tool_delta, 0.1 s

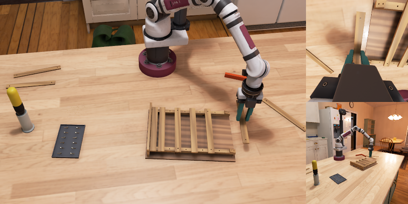R 334 936 783, 0 100 0, -100 0 6, 22. Camera 995, 0 74 68, 100 0 0

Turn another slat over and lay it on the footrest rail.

R505531474500500500498
